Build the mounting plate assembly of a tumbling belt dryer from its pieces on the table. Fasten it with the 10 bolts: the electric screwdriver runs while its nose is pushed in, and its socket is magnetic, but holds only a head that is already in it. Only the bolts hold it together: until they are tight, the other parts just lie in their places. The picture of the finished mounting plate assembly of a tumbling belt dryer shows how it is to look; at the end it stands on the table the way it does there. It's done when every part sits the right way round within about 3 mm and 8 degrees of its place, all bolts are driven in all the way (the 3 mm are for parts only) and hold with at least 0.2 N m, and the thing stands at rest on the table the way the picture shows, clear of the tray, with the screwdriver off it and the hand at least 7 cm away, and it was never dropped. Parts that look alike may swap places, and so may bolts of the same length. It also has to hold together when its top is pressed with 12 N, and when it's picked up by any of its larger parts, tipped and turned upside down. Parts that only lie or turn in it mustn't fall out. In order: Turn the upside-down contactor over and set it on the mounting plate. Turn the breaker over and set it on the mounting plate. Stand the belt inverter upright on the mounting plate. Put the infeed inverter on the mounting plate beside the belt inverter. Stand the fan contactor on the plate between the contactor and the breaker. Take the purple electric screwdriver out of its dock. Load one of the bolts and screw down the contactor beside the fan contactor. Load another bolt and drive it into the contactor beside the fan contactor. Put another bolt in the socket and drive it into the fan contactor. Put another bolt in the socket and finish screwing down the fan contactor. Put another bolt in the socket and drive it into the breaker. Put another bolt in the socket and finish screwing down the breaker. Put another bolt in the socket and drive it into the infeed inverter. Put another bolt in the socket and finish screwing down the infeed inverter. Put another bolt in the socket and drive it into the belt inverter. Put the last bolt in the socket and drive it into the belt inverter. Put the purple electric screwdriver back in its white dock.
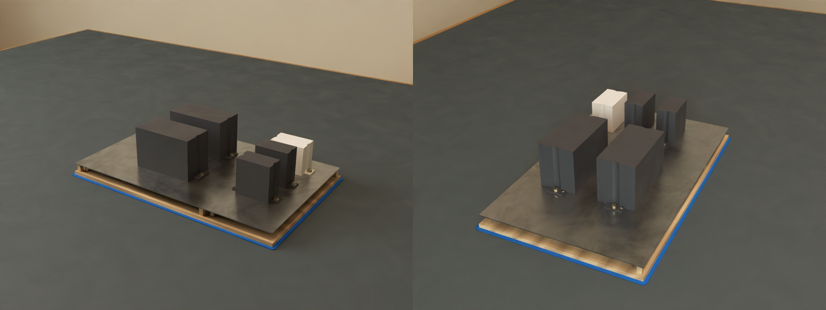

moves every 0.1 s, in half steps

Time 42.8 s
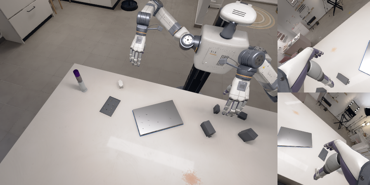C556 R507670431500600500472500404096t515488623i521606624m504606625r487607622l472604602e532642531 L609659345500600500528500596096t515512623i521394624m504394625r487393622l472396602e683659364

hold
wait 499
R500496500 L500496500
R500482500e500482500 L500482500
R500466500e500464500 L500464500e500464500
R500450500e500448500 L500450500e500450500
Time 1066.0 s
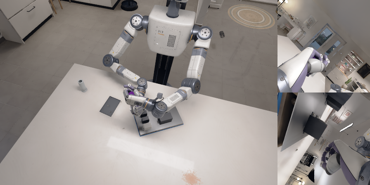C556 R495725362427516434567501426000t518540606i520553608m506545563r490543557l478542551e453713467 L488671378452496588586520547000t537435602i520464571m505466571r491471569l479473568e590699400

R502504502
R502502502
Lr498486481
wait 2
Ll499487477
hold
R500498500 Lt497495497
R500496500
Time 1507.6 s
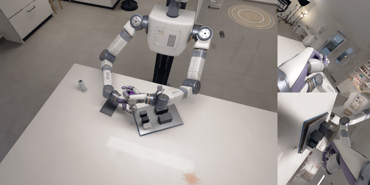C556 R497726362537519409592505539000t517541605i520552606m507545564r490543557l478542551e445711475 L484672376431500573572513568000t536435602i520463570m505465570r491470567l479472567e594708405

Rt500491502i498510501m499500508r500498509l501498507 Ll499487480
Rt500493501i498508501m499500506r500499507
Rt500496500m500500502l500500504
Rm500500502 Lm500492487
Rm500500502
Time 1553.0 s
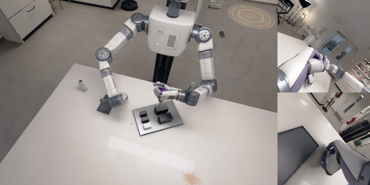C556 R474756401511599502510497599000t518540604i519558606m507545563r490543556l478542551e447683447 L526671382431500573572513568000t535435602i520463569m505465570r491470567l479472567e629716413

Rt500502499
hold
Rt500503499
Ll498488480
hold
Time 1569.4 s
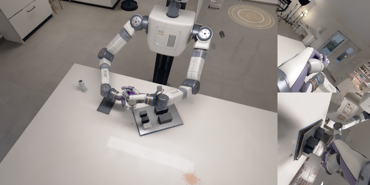C556 R497726369548522415587500549000t518541605i519554607m507544567r490541560l478541554e443710477 L484672375431500573572513568000t536435601i520463569m506465570r491470567l479472567e593708405

R502512476e508494474
R500506474
R500502474500502502500 Ll498488480
R500498474
R498498482
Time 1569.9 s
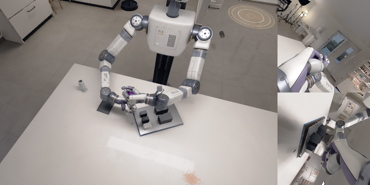C556 R497727363547523415587500549000t518541605i519554607m507544567r490541560l478541554e445709471 L484672375431500573572513568000t536435601i520463569m506465570r491470567l479472567e593708405

R500498490 Lr499487483
R500496496
R500496498
R498496500
R500496500
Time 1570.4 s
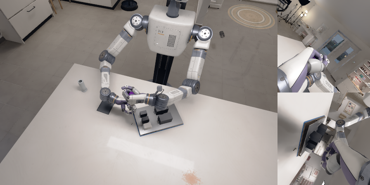C556 R497726362547523415587501548000t518541605i519554607m507544567r490541560l478541554e446708470 L484672375431500573572513568000t536435601i520463569m506465570r491470567l479472567e593708405

R500496502
R500496502 Lm500492487
hold
hold
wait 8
Rt500504498i501497499 Lt499496498
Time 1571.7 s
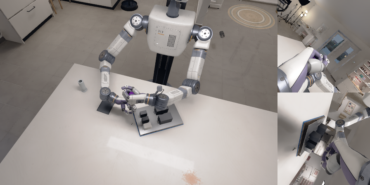C556 R497726362547523415587501548000t518541605i519554607m507544567r490541560l478541554e445708470 L484672375431500573572513568000t536435601i520463569m506465570r491470567l479472567e593708405

R502498500t500506497i501495498m500500499r500501499l500500499
Rm500501498r500501498l500501498
Rm500500497r500501497
R500498502i501495497m500501497
Rl500500499
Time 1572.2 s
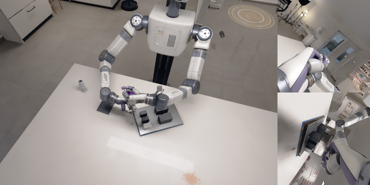C556 R497726362547523415587501549000t518542606i519554608m507545563r490542557l478542552e445708470 L484672375431500573572513568000t536435602i520463569m506465570r491470567l479472567e593708405

Rr499501499
R500500500
Ll499487481
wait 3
Lt498497499
hold
Lr498487482
hold
R502502500 Lm499492487
Ll498488481
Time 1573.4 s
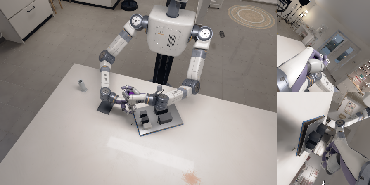C556 R497726362547523415587501549000t518542606i519554608m507545563r489543556l478541551e445708470 L484672375431500573572513568000t536435602i520463569m505465570r491470567l479472567e593708405

R500504500t501506496 Lt498496498
Li502493487
hold
Lt497496497m500492487
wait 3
Li501493487
hold
hold
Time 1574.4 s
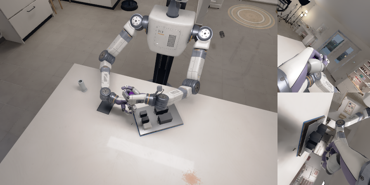C556 R497726362547523415587501548000t518542606i519554608m507545563r489543556l478541551e446708470 L484672375431500573572513568000t536435602i520463569m505465570r491470567l479472567e593708405

hold
R500498500 Lr499487483
R500494500 Lt498497498
R502494500500498502500
R504496498500496502500
R504498500500494500500
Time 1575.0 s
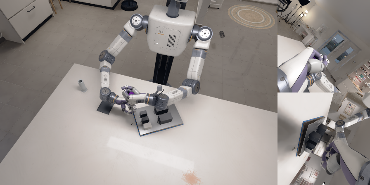C556 R497726361548523416587501550000t518542606i519554608m507545563r489543556l478541551e446708469 L484672375431500573572513568000t536435601i520463569m505465570r491470567l479472567e593708405

R502498504
R498498506
R494498506
R494498502500502500500 Lm500492487
R496498496500504500500 Lt499497499
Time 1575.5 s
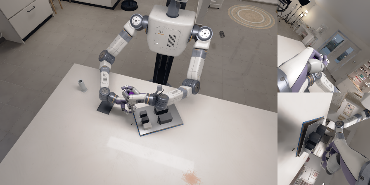C556 R496725362549523416586501550000t518542606i519554608m507545563r489543556l478541551e445708469 L484672375431500573572513568000t536435601i520463569m505465570r491470567l479472567e593708405

R500498496500504500500
R504498496500506500500
R506500500500506500500
R504500504500506500500
R500500506t501506497 Lr498487483
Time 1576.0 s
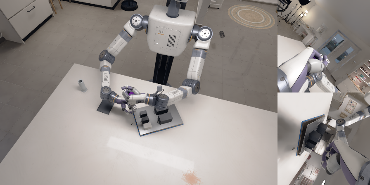C556 R497725362545523414589501546000t518542606i519554607m507545563r489543556l478541551e445708471 L484672375431500573572512568000t536435602i520463569m505465570r491470567l479472567e593708405

R498500504500502500500
hold
R498502498500498500500
R498500496500496500500
R500500496500494500500 Ll499488480
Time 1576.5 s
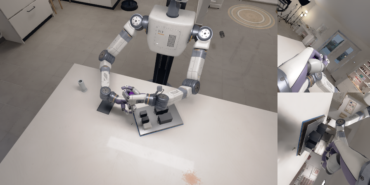C556 R496725362546523414588501547000t518542606i519554607m507545563r489543556l478541551e445708471 L484672375431500573572513568000t536435602i520463569m505465570r491470567l479472567e593708405

R502498500 Lt498496497
R502498502
L500498502
R500500502
R500502500
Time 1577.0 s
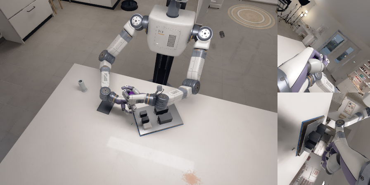C556 R497725362547523415587501549000t518542606i519554607m507545563r489543556l478541551e445708470 L484672375431500573572513568000t536435601i520463569m505465570r491470567l479472567e593708405

hold
Li501493487
hold
Lt498496499
hold
Rt502506496
Lt498496498
hold
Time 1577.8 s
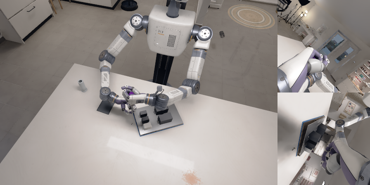C556 R497725362547523415587501549000t518542606i519554607m507545563r489543556l478541551e445708470 L484672375431500573572513568000t536435602i520463569m505465570r491470567l479472566e593708405

R500502502t501506496i500495498 Ll498488481
R500504500
Lt498496497r499487483
hold
hold
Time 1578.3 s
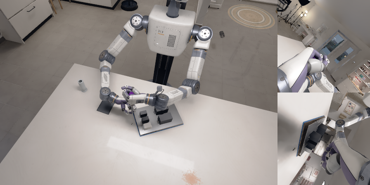C556 R497726362547523415587501549000t518542606i519554608m507545563r489543556l478541551e446709470 L484672375431500573572513568000t536435602i520463569m505465570r491470567l479472567e593708406

hold
hold
hold
hold
hold
Lt498497498l499487480
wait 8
Lt498497499
hold
hold
Ll498488481
hold
hold
hold
hold
hold
hold
hold
Lt498497498
hold
hold
hold
hold
Rt500506496
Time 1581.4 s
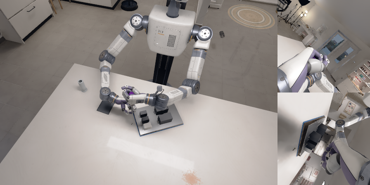C556 R497726362547523415587501549000t518542606i519554608m507545563r489543556l478541551e446708470 L484672375431500573572513568000t536435602i520463569m505465570r491470567l479472567e593708405

R500502500t500505497i501496498
Rt500502499i500498499 Lr498487483
Rt501499500i500501500
Rt501497500i500503500
Rt500494500i499505500
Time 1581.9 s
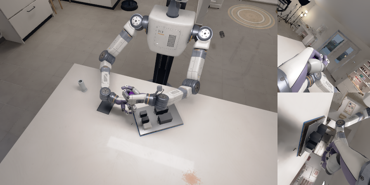C556 R497726362547523415587501549000t519540606i519556608m507545563r489543556l478541551e446709470 L484672375431500573572513568000t536435602i520463569m505465570r491470567l479472567e593708405

Rt499492501i499506500m500499504r500498503l501498502
Ri499505500m500499506r500499503l501497503 Ll499488480
Rm500500506r500498506l501499505
Rm499500506r500500504l500500503 Lt498496498
Rm499499505r500500502l500500502
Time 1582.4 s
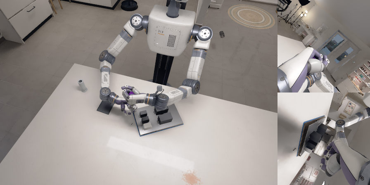C556 R497726362547523415587501549005t518533607i518562608m506544571r490541562l478539556e446709470 L484672375431500573572513568000t536435602i520463569m505465570r491470567l479472567e593708405

Rm500500502r500500502l500500502
R500502502m500500502 L500494500
R500504502m500500502r500500502l501500502 L500488502
R500508506r500500502 L508482504
R498510510502500500500t500501500i500498500r500499502l500500502 L516478506e520494490
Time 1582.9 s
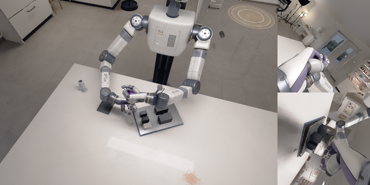C556 R496727362547523415587501549005t518533607i518562608m506543574r490541565l479539558e446709470 L485669376431500573572513568000t536435602i520463569m505465570r491470567l479472567e594707405

R496508518504504500500t500502499i500498499m500500499l500500501e486498520 L538482510
R498504524508510498500t500505498i501496498m500500497r500500498l500500498 L558490519
R506500530514518496500t500500499i500499500m500500501r500500501l501500500 L578502525
R516500534522526496500t500499501m500500502r500500501 L588508529498500500500
R524500532530534494500l500500502 L594512531
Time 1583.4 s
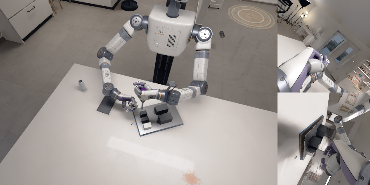C556 R497729369535534412594493535003t518534606i518560608m506543574r490540566l479539559e441709479 L502669381431500572571513569000t536435602i520463569m505465570r491470567l479472566e608712406

R530500530534540494500i500501500 L596514531
R530500524532538494500t500499500e460452513 L586512527
R526498520528534494500e458436495 L574510523
R522500516524530494500 L564506521r499487483e560508523
R520500516522526494500 L556506519
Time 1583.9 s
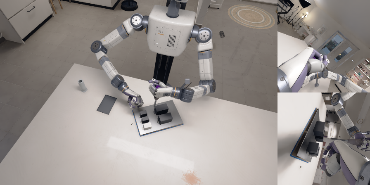C556 R503730374510554417599484502004t518533607i518561608m506543574r490540566l479539560e431696481 L522672387431500572571513569000t536435602i520463569m505465570r491470567l479472566e627717414

R520498516520522494500 L550506517
R518498516518518494500 L544506515
R516500514518518496500 L542506515t498497498l498488481
R516502512520522496500 L544506517
R522500514526532496500 L562510521
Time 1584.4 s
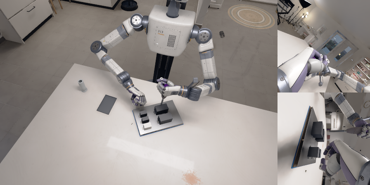C556 R507731378498568426597482481004t518533607i518561608m506543574r490540566l479539560e431695480 L533674391431500572572513569000t536435602i520463569m505465570r491470567l479472566e637719420

R530502520532540494500 L580514525
R534500524536546492500 L576522525
R534500524538548492500 L558530523
R530500522538546492500 L530544514
R528500520538546494500 L512554506
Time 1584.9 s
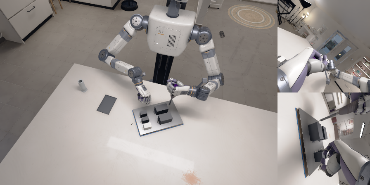C556 R514732385480588456580489441004t518533607i518561608m506543574r490540566l479539560e444710475 L548682396431500572571513569000t536435601i520463569m505465570r491470567l479472566e649721432

R530500520538544494500 L500554500
R532500522538544494500 L496548498
R532502522538544492500 L496540500
R530502522536542494500 L496530500
R526504520532538494500 L498520500
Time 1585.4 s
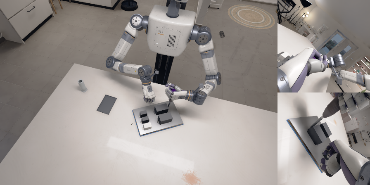C556 R522733392476597495552509415004t518533607i518561608m506543574r490540566l479539560e458715462 L547693396431499572572513568000t536435601i520463569m505465570r491470567l479472566e647725437

R520502516528532496500 L498512500l499487481
R516502510520522496500
R510500506512514498500 L500500502498500498500
hold
R502500502502502500500
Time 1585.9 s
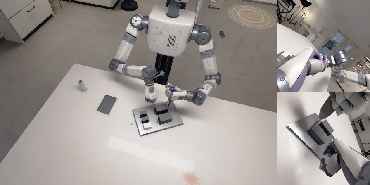C556 R525733395479597511539519410004t518533607i518561608m506543574r490540566l479539560e466716457 L547694396431500572572513568000t536435601i520463569m505465570r491470567l479472566e647725437

hold
hold
hold
Ll498488481
hold
Lr498488483
L500500500
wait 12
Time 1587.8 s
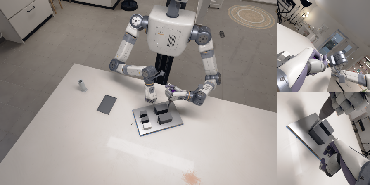C556 R525733395479597511540519410004t518533607i518561608m506543574r490540566l479539560e466716457 L547694396431500572572513568000t536435601i520463569m505465570r491470567l479472566e647725437

hold
hold
hold
Lt499497499
hold
Lr499487483
hold
Lt498497498
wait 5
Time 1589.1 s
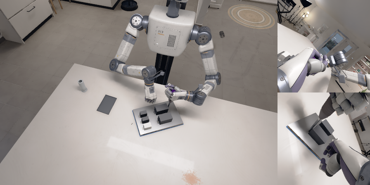C556 R525733395479597511540519410004t518533607i518561608m506543574r490540566l479539560e466716457 L547694396431500572572513568000t536435602i520463569m505465570r491470567l479472566e647725437

hold
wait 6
L498498500
L496500500
L496502500
L496504500
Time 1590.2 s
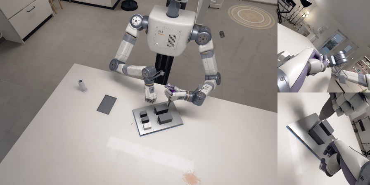C556 R525733395479597511540519410004t518533607i518561608m506543574r490540566l479539560e466716457 L546694396431500572572513568000t536435602i520463569m505465570r491470567l479472566e647725437

L496502502l499487481
L498502502t498496498
L500502502
L500504500
hold
L500502500
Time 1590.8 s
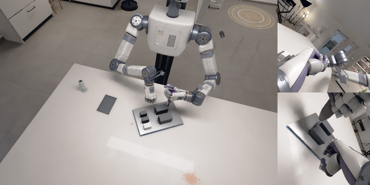C556 R525733395479597511540519410004t518533607i518561608m506543574r490540566l479539560e466716457 L546695396431500572572513568000t536435602i520463569m506465570r491470567l479472566e646726437

L500504500i502494487
L500506500
L502508500l498488481
L502508502
L500498498r498488483
L498496498500500498500
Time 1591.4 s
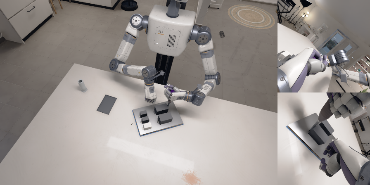C556 R525733395479597511540519410004t518533607i518561608m506543574r490540566l479539560e466716457 L546695396431501572572514568000t536435602i520463569m506465570r491470567l479472566e646726438

Li501493487
hold
hold
hold
hold
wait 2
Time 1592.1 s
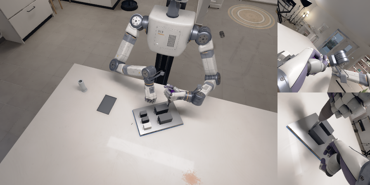C556 R525733395479597511540519410004t518533607i518561608m506543574r490540566l479539560e466716457 L546695396431501572572513568000t536435602i520463569m506465570r491470567l479472566e646726437

hold
hold
L500500500
hold
Li501493487
Lt497497498
hold
hold
Lt498497498
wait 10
L500498500r499487483
L500498498t499497499
hold
L500500502
L500500504
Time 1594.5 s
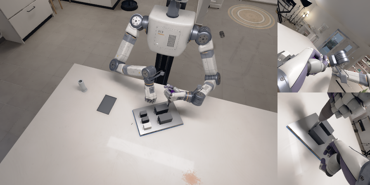C556 R525733395479597511540519410004t518533607i518561608m506543574r490540566l479539560e466716457 L546696396431501572572513568000t536435602i520463569m506465570r491470567l479472566e646726437

L498500504
L496498500t498496498
L496498498
L498498496
L500500496
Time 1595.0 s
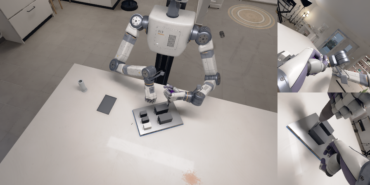C556 R525733395479597511540519410004t518533607i518561608m506543574r490540566l479539560e466716457 L545696395431501572572513568000t536435602i520463569m506465570r491470567l479472566e646726437

L502500496t498496497
L504498496
L504498500
L504498502
L502498504
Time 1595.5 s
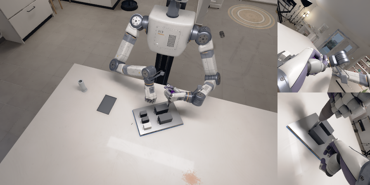C556 R525733395479597511540519410004t518533607i518561608m506543574r490540566l479539560e466716457 L546696395431500572572513569000t536434601i520463569m506465570r491470567l479472566e646726437

L500498506
hold
L498500502
L496500500498500500500
L496498498
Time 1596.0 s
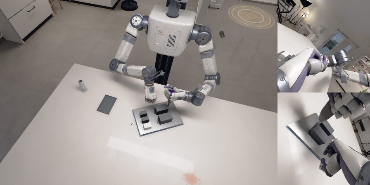C556 R525733395479597511540519410004t518533607i518561608m506543574r490540566l479539560e466716457 L545696396431501572572513568000t536434601i520463569m506465570r491470567l479472566e646726437

L498498498t498497499
L500498496r498487483l499487481
hold
L502498498
L504498500
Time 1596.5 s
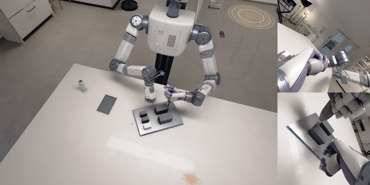C556 R525733395479597511540519410004t518533607i518561608m506543574r490540566l479539560e466716457 L546695395431500572572513569000t536435602i520463569m506465570r491470567l479472566e646726437

L504498502
L500498504
Ll498488481
L498500502m499493487
L498500500
hold
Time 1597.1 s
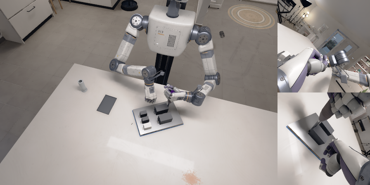C556 R525733395479597511540519410004t518533607i518561608m506543574r490540566l479539560e466716457 L546696395431500572572513568000t536435602i520463569m505465569r491470567l479472566e646726437

hold
Lt499497498
hold
hold
hold
Lm500492487
Li500493488
Lt498497498
hold
hold
Lt498497498
Li501493487
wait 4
Lm500492487
L502498502i502493488
L502498504
L498500504
L494500502t498497499r499487483
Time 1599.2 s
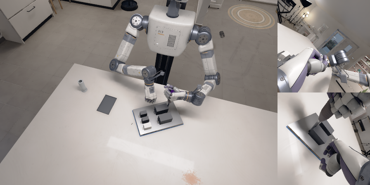C556 R525733395479597511540519410004t518533607i518561608m506543574r490540566l479539560e466716457 L546696396431501572572513568000t536435601i520463569m505465570r491470567l479472566e646726438

L494500500
L496498496
L498498494
L500498494
L504500496
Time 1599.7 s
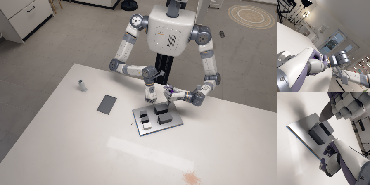C556 R525733395479597511540519410004t518533607i518561608m506543574r490540566l479539560e466716457 L545696395431501572572512569000t536435602i520463569m505465569r491470567l479472566e646726437

L506500498
Lm500492488
L504498504
L502498506i501493487
L500498506
